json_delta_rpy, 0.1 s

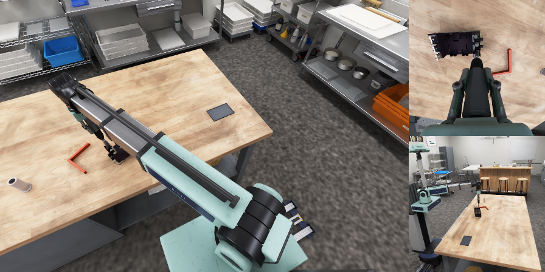R 692 343 235, -1 1 -100, -36 93 1, 29. Base. Camera 20 138 899, 52 -25 -82, -44 -90 0

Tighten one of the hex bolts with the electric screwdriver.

{"arm": {"position": {"x": -1.4, "y": -0.5, "z": 0.0}, "grip": 0.00}}
